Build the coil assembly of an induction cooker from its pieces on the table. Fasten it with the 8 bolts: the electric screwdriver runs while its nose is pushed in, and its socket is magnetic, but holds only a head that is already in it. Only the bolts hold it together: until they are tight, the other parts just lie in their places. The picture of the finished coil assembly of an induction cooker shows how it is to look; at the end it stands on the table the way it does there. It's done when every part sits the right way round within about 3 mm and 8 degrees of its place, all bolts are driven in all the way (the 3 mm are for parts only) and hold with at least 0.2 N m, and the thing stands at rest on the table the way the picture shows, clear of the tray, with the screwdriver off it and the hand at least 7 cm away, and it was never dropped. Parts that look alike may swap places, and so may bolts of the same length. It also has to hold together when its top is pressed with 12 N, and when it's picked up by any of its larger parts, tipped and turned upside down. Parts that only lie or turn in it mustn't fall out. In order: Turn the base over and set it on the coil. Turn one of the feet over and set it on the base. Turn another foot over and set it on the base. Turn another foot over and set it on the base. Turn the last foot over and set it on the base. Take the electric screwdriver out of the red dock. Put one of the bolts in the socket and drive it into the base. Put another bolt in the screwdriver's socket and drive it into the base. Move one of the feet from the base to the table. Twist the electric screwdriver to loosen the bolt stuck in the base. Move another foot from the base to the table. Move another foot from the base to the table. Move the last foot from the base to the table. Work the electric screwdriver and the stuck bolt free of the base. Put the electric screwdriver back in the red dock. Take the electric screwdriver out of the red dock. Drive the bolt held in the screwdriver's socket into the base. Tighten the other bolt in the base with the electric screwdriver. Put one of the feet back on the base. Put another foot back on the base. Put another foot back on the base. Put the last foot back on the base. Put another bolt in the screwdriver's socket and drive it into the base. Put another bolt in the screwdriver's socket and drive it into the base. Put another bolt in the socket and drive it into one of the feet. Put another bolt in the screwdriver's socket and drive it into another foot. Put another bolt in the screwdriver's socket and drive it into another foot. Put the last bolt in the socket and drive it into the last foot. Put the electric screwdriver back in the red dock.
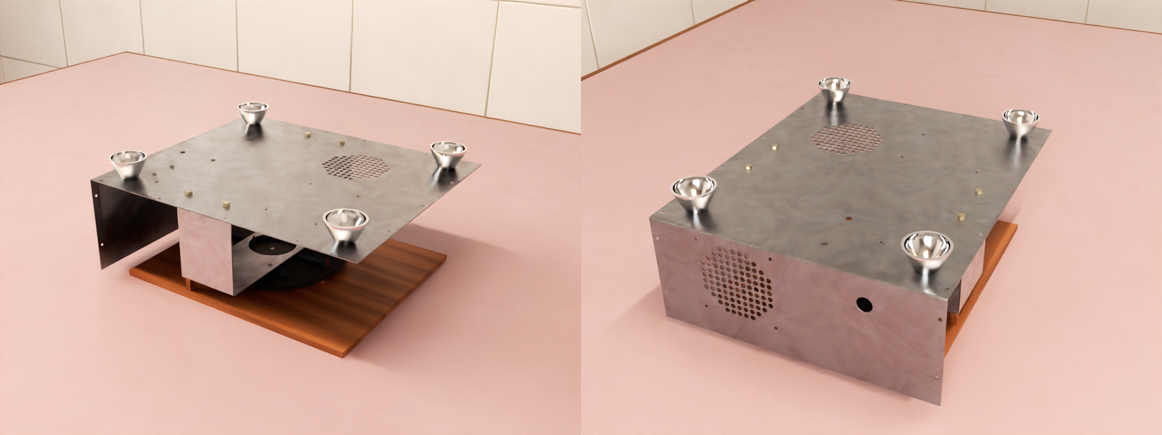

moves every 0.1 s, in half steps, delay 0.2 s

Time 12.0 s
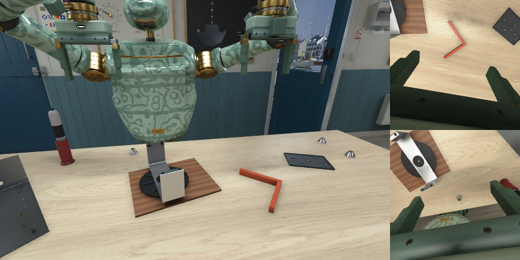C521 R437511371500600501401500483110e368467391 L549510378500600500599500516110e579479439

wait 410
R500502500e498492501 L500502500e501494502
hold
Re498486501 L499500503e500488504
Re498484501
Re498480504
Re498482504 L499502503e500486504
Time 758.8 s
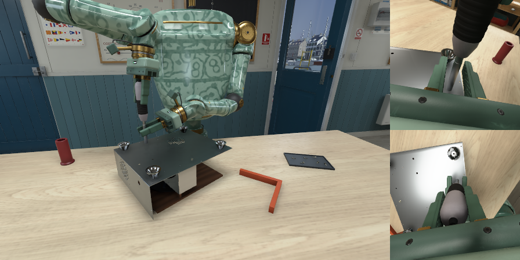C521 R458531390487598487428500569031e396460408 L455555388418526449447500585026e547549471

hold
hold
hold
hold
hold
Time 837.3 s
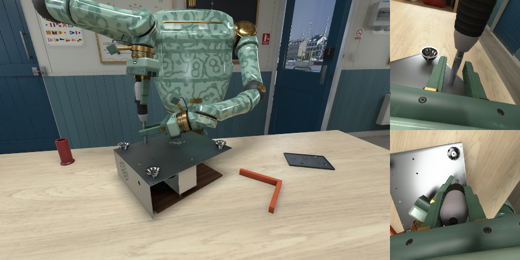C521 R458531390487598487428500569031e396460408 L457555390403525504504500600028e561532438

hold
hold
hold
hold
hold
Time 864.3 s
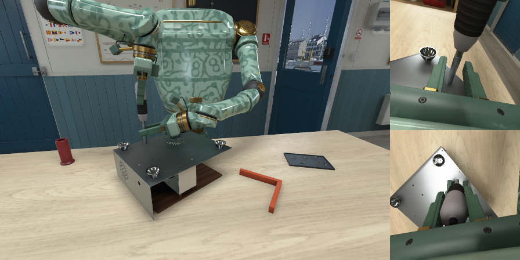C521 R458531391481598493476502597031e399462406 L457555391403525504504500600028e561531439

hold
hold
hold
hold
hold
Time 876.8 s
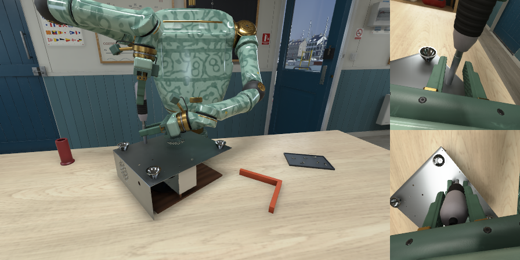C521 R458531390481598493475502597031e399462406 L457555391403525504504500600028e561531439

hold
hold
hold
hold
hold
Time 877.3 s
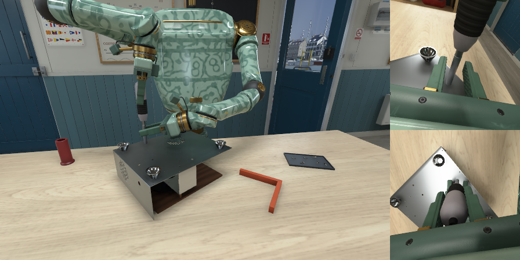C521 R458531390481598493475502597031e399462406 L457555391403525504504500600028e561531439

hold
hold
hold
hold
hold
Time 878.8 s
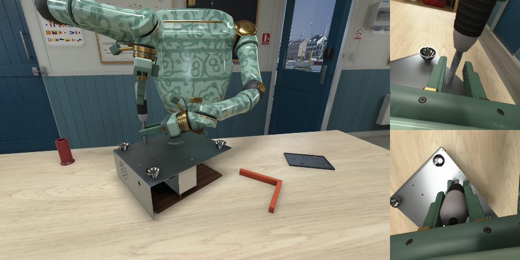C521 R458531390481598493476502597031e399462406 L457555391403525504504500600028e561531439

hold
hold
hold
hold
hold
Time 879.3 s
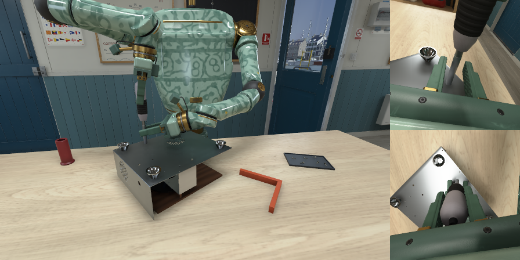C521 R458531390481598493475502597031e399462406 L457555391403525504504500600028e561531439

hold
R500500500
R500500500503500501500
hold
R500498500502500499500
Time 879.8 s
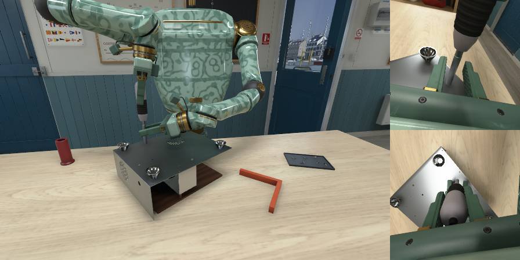C521 R458531391482598493475502597031e398462406 L457555391403525504504500600028e561531439

R498498501500500500500
hold
R500498500
hold
hold
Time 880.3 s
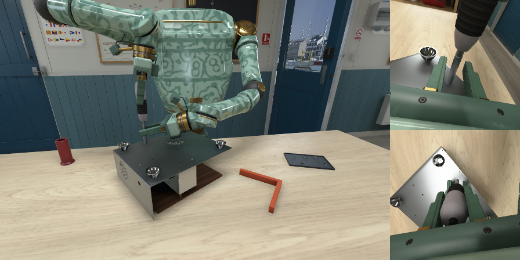C521 R458531391482598492475503597031e398462406 L457555391403525504504500600028e561531439

hold
hold
hold
hold
hold
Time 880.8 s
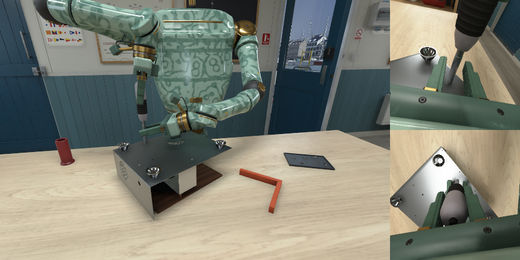C521 R458531391482598492475503597031e398462406 L457555391403525504504500600028e561531439

hold
hold
hold
hold
hold
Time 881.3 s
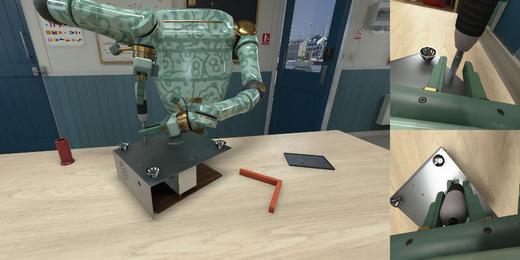C521 R458531391482598492475503597031e398462406 L457555391403525504504500600028e561531439

hold
hold
hold
hold
hold
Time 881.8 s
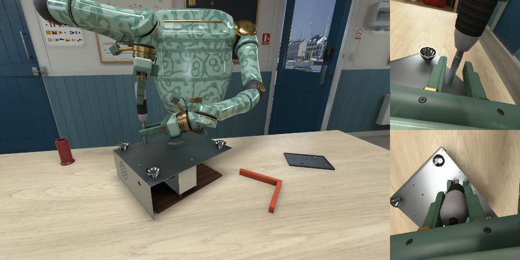C521 R458531391482598492475503597031e398462406 L457555391403525504504500600028e561531439

hold
hold
hold
hold
hold
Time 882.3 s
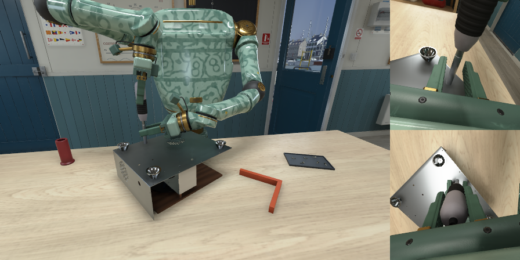C521 R458531391482598492475503597031e398462406 L457555391403525504504500600028e561531439

R500498500500500500500
hold
R501498502
R501498502498500501500
hold
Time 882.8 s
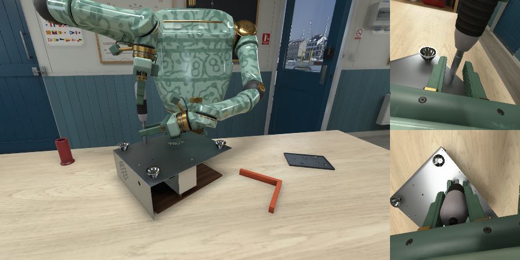C521 R458531391482598492476504597031e398462406 L457555390403525504504500600028e561531439

hold
hold
hold
hold
hold
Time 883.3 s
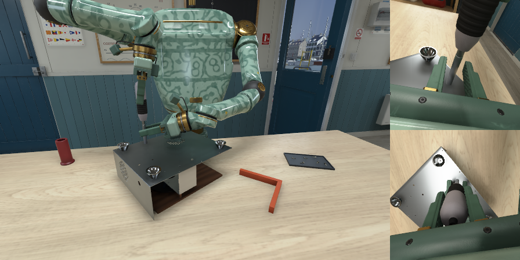C521 R458531391482598491475504597031e398462406 L457555390403525504504500600028e561531439

hold
hold
hold
hold
hold
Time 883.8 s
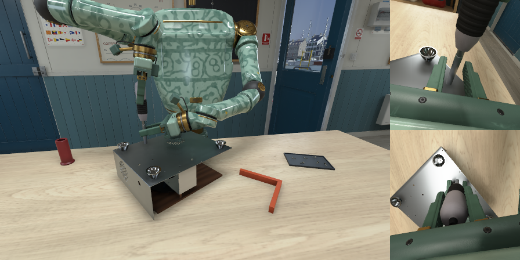C521 R458531391482598492475504597031e398462406 L457555390403525504504500600028e561531439

hold
hold
hold
hold
hold
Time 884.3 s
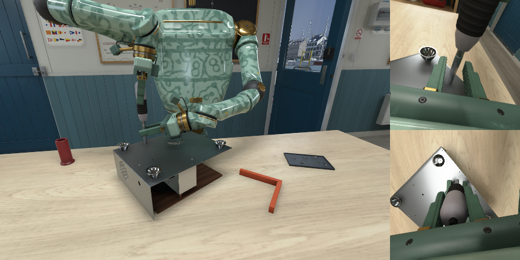C521 R458531391482598492476504597031e398462406 L457555390403525504504500600028e561531439

hold
hold
hold
hold
hold
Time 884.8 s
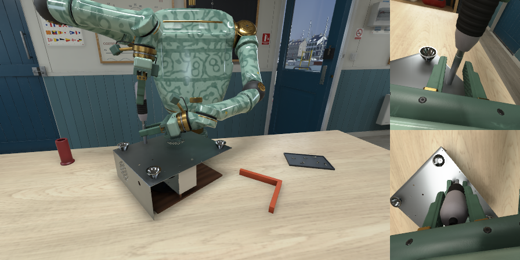C521 R458531391482598492475504597031e398462406 L457555390403525504504500600028e561531439

hold
hold
hold
hold
hold
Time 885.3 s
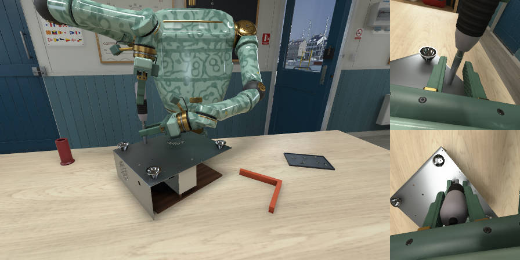C521 R458531391482598491475504597031e398462406 L457555390403525504504500600028e561531439

hold
hold
R501498502
hold
hold
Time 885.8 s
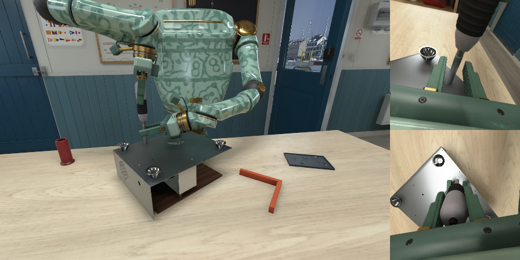C521 R458531391482598491476504597031e398462406 L457555390403525504504500600028e561531439

hold
hold
hold
hold
hold
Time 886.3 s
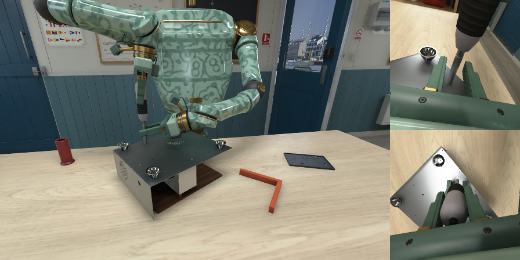C521 R458531391482598491475504597031e398461406 L457555390403525504504500600028e561531439

hold
hold
hold
hold
hold
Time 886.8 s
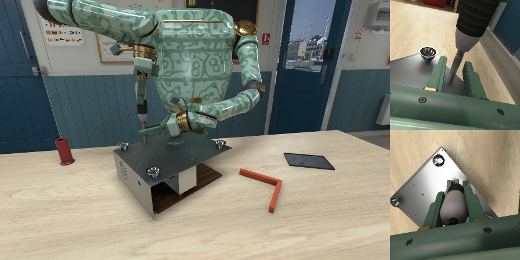C521 R458531391482598491475504597031e398462406 L457555390403525504504500600028e561531439

hold
hold
hold
hold
hold
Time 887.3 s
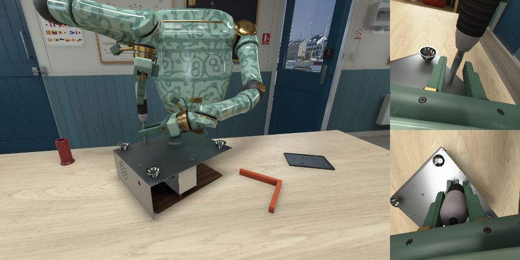C521 R458531391482598491475504597031e398462406 L457555390403525504504500600028e561531439

hold
hold
hold
hold
hold
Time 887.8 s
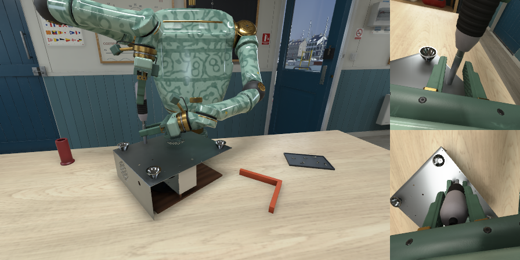C521 R458531391482598491475504597031e398461406 L457555390403525504504500600028e561531439

hold
hold
hold
hold
hold
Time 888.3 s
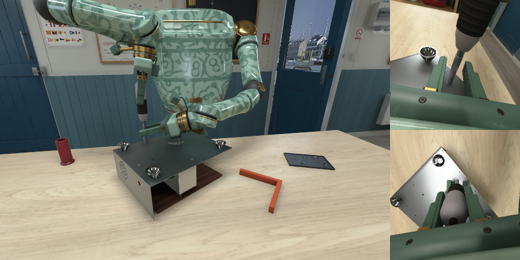C521 R458531391482598491475504597031e398462406 L457555390403525504504500600028e561531439

hold
hold
hold
hold
hold
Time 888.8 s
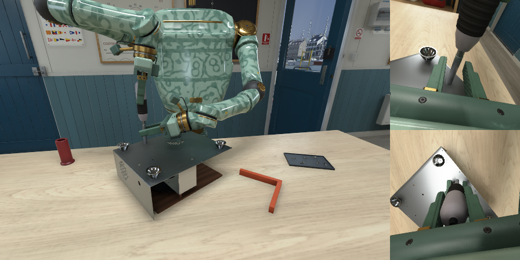C521 R458531391482598491475504597031e398461406 L457555390403525504504500600028e561531439

hold
hold
hold
hold
hold
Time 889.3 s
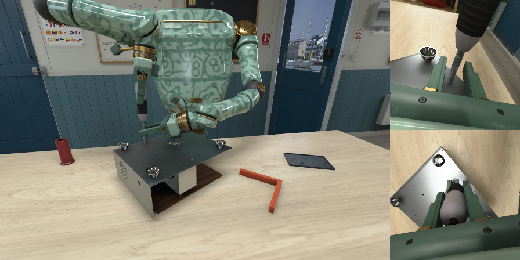C521 R458531391482598491475504597031e398461406 L457555390403525504504500600028e561531439

R501498502
R501498502497500499500
R500496504
hold
hold
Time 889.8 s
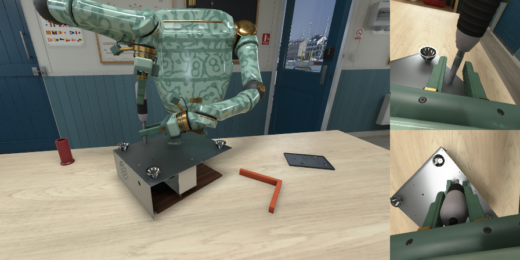C521 R458531391482598491476505597031e398461406 L457555390403525504504500600028e561531439

R502496503498500501500
hold
hold
hold
hold
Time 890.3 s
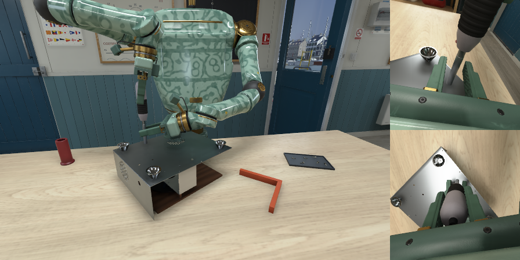C521 R458531391482598490476505597031e398461406 L457555390403525504504500600028e561531439

hold
hold
hold
hold
hold
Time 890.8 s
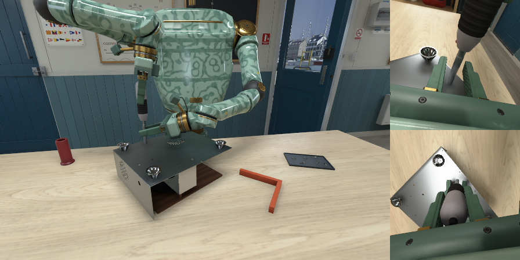C521 R458531391482598490476505597031e398461406 L457555390403525504504500600028e561531439

hold
hold
hold
hold
hold
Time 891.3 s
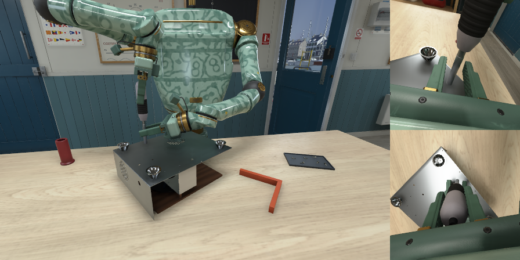C521 R458531391482598490475505597031e398461406 L457555390403525504504500600028e561531439

hold
hold
R500496504497500499500
hold
R502496503
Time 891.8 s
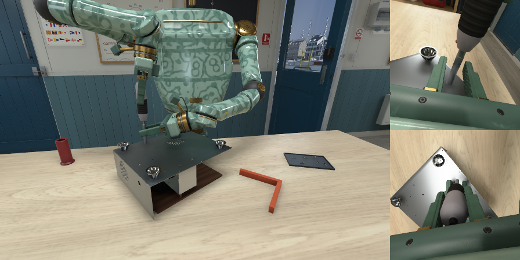C521 R458531392482598490476505597031e398461406 L457555390403525504504500600028e561531439

R503496505496500500500
R501496506
hold
R502496503
hold
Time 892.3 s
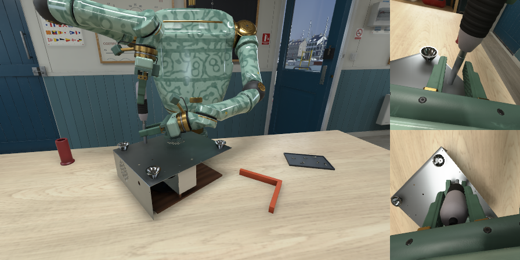C521 R458531392481598489475506597031e398461406 L457555390403525504504500600028e561531439

hold
hold
hold
hold
hold
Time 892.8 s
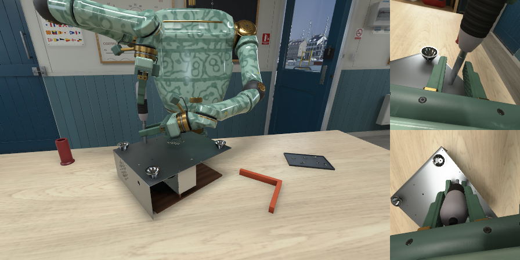C521 R458531392481598490476506597031e398461406 L457555390403525504504500600028e561531439

hold
hold
hold
hold
hold
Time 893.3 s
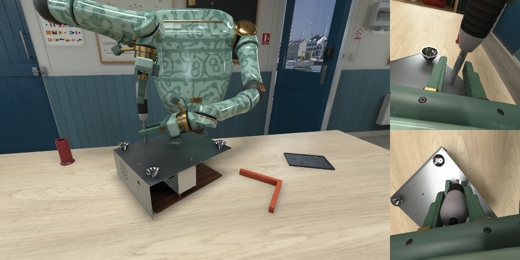C521 R458531392481598489475506597031e398461406 L457555390403525504504500600028e561531439

hold
hold
hold
hold
hold
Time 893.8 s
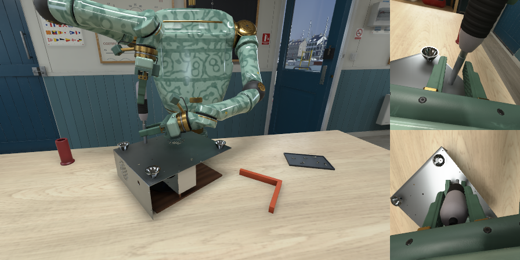C521 R458531392481598490475506597031e398461406 L457555390403525504504500600028e561531439

hold
hold
hold
hold
hold
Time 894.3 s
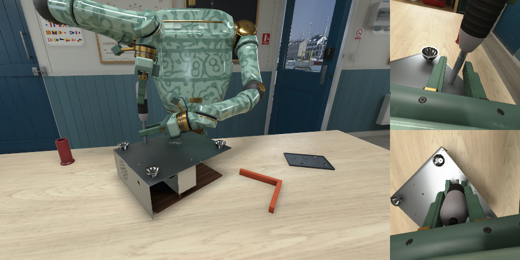C521 R458531392481598490475506597031e398461406 L457555390403525504504500600028e561531439

hold
hold
hold
hold
hold
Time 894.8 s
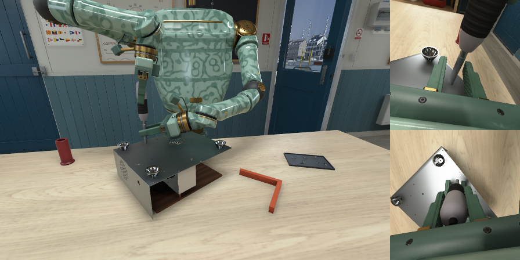C521 R458531392481598490475506597031e398461406 L457555390403525504504500600028e561531439

hold
hold
R501496502496500500500
hold
hold
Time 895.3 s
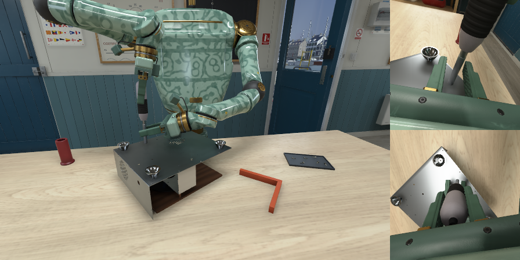C521 R458531392481598490475506597031e398461406 L457555390403525504504500600028e561531439

hold
hold
hold
hold
hold
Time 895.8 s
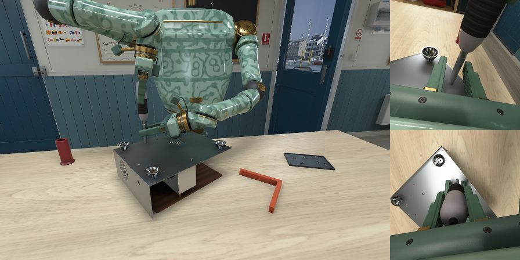C521 R458531392481598490475506597031e398461406 L457555390403525504504500600028e561531439

hold
hold
hold
hold
hold
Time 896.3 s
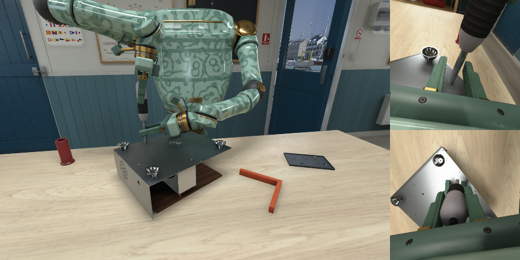C521 R458531392481598489475506597031e398461406 L457555390403525504504500600028e561531439

hold
hold
hold
hold
hold
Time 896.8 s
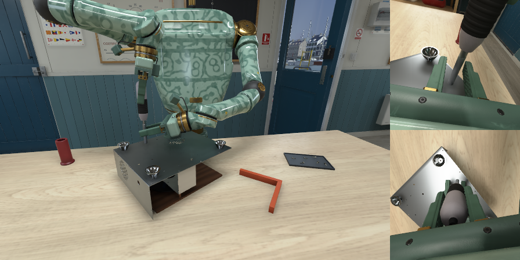C521 R458531392481598490475506597031e398461406 L457555390403525504504500600028e561531439

hold
hold
hold
hold
hold
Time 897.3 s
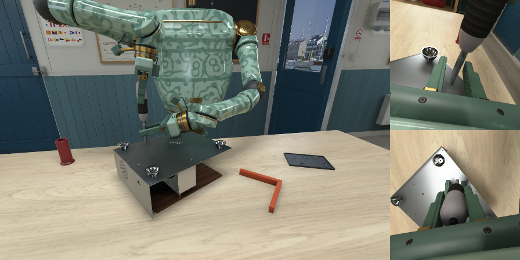C521 R458531392481598489475506597031e398461406 L457555390403525504504500600028e561531439

hold
hold
hold
hold
hold
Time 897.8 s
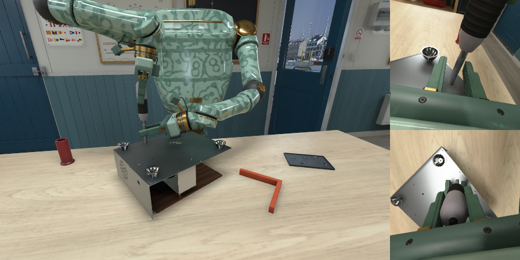C521 R458531392481598490475506597031e398461406 L457555390403525504504500600028e561531439

hold
hold
hold
hold
hold
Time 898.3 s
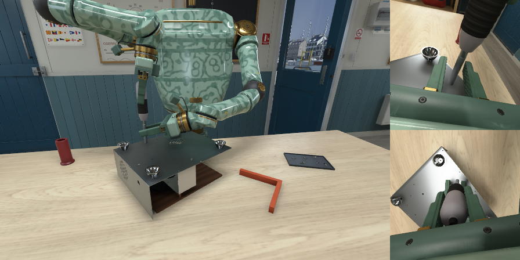C521 R458531392481598490475506597031e398461406 L457555390403525504504500600028e561531439

hold
hold
hold
hold
hold
